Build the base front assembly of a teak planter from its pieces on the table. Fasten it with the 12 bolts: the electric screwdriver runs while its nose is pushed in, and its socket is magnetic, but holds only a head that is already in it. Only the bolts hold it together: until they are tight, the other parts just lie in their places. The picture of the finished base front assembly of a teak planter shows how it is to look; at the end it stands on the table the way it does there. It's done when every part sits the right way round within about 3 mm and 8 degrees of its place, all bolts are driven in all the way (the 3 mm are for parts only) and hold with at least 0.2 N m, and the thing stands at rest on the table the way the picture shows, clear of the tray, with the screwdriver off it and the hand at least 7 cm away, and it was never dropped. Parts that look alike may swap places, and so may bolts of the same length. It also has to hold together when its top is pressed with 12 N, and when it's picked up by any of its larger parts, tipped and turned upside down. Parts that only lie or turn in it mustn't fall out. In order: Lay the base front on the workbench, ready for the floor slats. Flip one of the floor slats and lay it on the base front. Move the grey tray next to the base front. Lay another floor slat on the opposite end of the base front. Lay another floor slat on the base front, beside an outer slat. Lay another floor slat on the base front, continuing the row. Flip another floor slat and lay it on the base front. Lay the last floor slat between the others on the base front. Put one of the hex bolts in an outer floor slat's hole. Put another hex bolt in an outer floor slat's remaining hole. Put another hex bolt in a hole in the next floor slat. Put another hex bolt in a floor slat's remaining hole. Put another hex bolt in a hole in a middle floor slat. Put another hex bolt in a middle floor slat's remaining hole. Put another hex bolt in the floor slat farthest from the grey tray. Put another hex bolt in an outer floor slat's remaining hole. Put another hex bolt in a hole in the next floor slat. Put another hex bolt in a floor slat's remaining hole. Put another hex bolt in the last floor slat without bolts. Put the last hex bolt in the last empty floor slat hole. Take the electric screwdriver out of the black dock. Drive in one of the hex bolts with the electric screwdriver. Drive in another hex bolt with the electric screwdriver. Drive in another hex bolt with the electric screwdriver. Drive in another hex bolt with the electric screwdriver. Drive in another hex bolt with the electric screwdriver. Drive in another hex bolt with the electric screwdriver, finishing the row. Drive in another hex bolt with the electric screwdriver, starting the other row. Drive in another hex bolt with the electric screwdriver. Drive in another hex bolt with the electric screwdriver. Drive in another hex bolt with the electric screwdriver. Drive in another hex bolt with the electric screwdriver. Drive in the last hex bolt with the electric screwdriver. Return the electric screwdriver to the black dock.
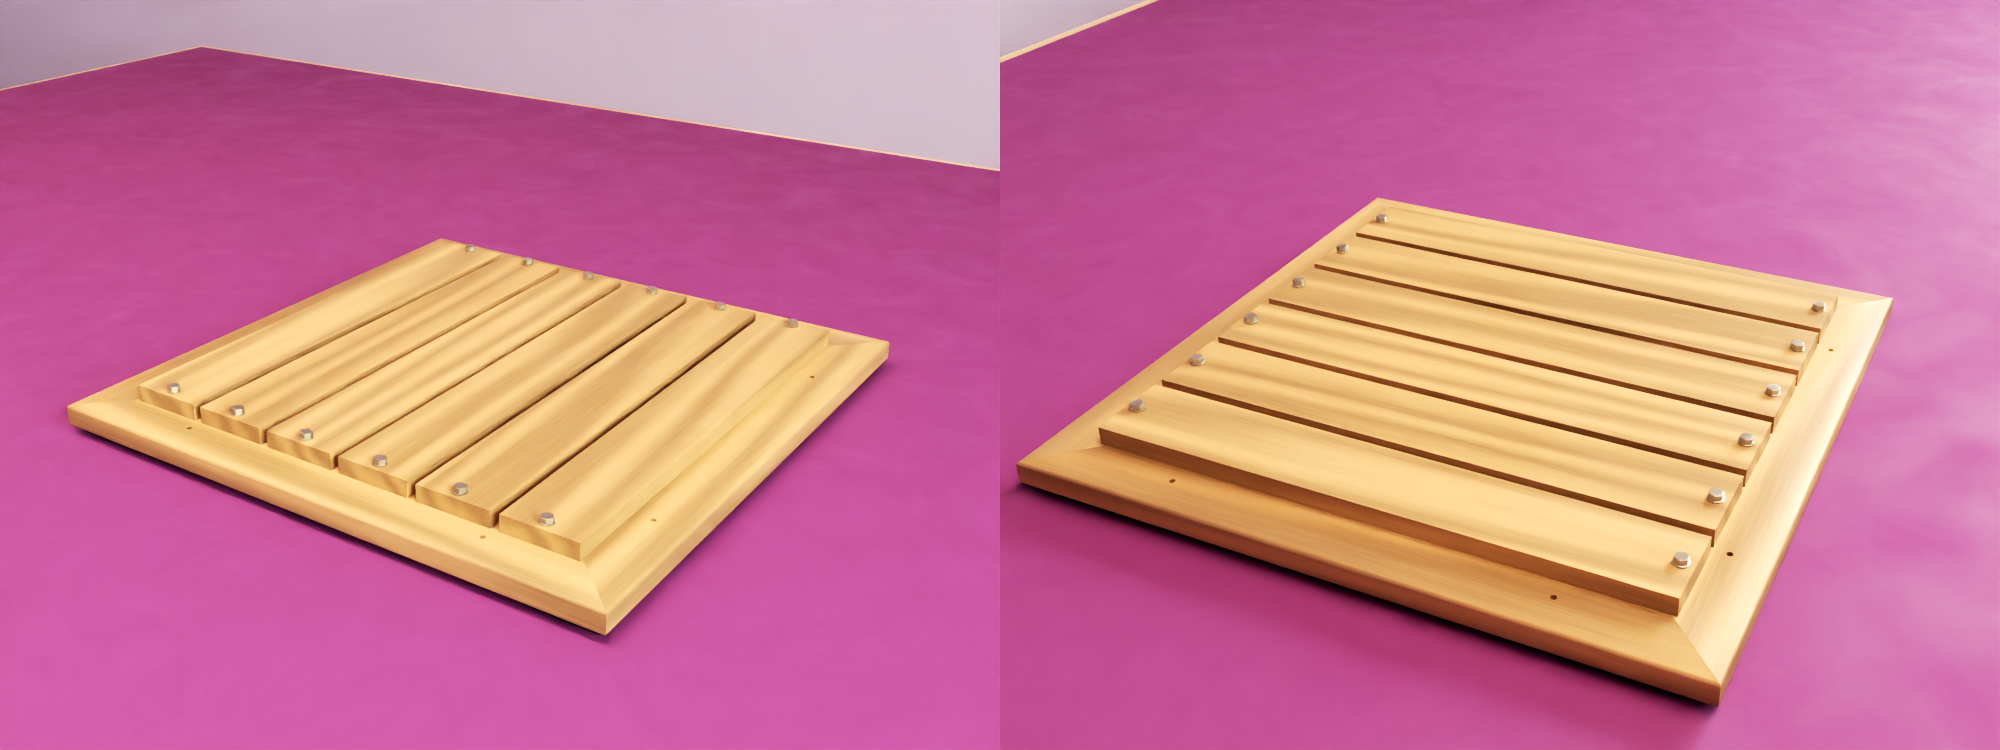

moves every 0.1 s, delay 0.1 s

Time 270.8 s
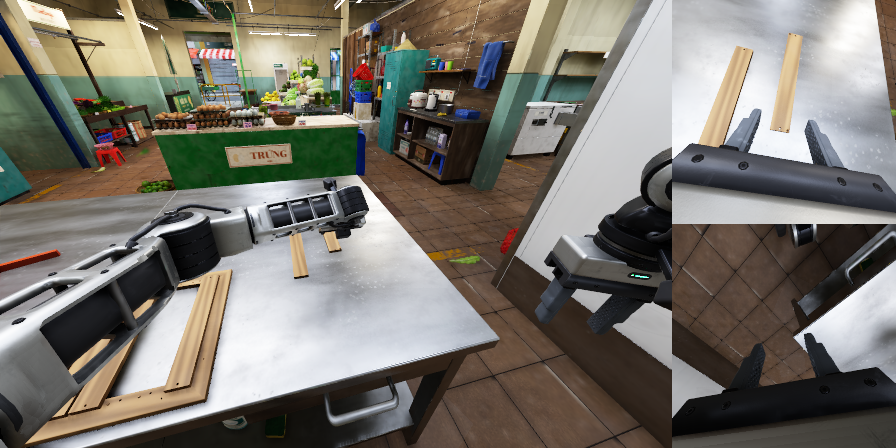C532 R584574299500600500403500525054e626538243 L500593387484572567597500523060e448550312 E511533

hold
hold
hold
L500500500
hold
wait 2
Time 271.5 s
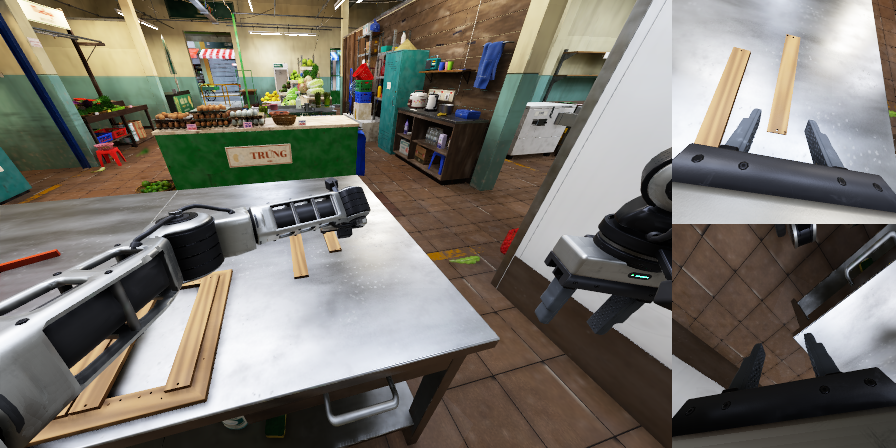C532 R584574299500600500403500525054e626538243 L500593388484572567597500523060e448550312 E511533

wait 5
L500502501
L499506503
L498511506
L498516508
L498519510
L498520511500499500500
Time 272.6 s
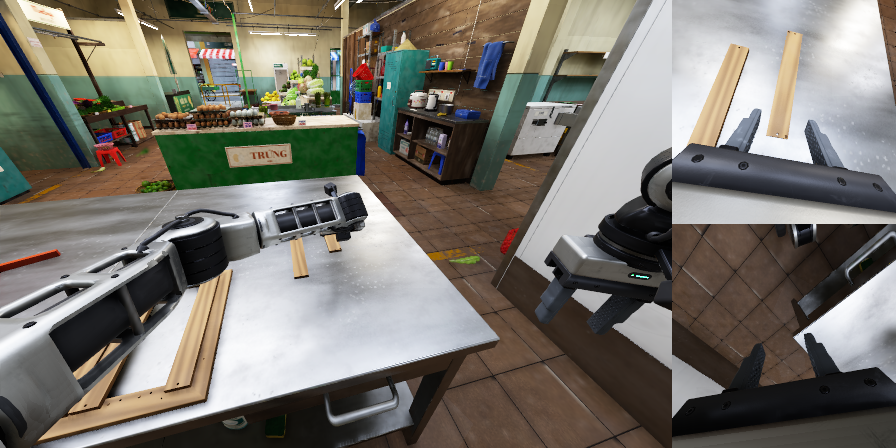C532 R584574299500600500403500525054e626538243 L499599390484572567597500523060e449551311 E511533

L497519510
L497516508
L497510505
L499505503e503498501
L500502501
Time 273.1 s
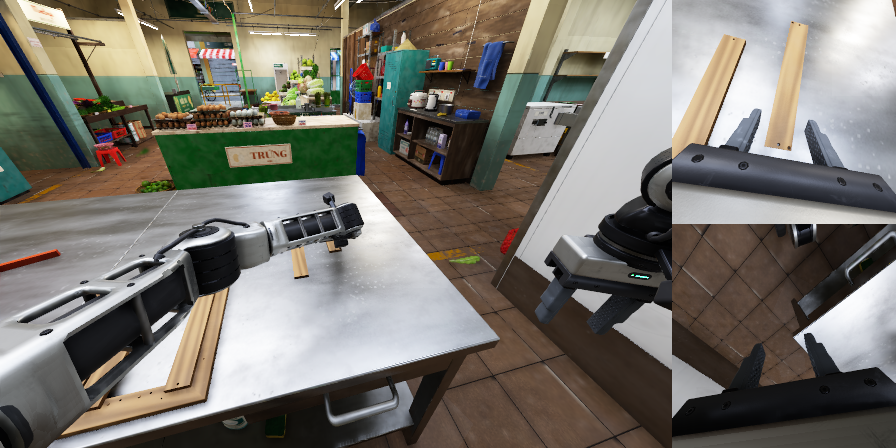C532 R584574299500600500403500525054e626538243 L498607395483572567597500524060e454555310 E511533

hold
hold
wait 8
L500501500
L500503500
L501505500
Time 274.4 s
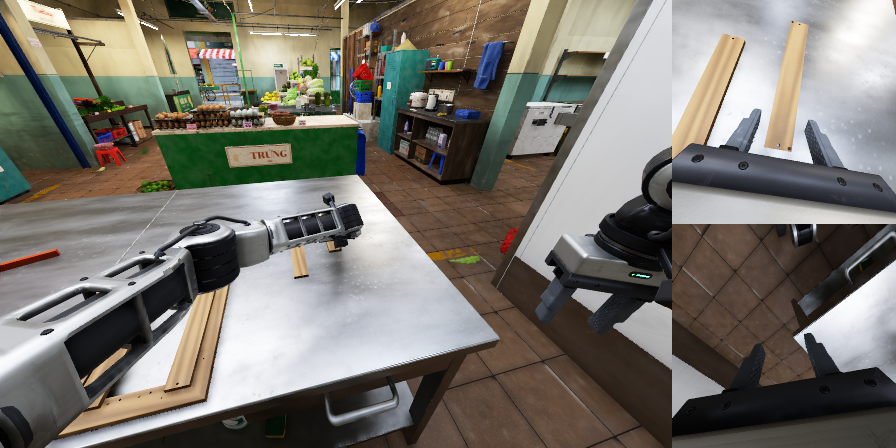C532 R584574299500600500403500525054e626537243 L498607395484572567597500524060e454554311 E511533

L501507500
L500508500
L499508500
L500507500
L500506499
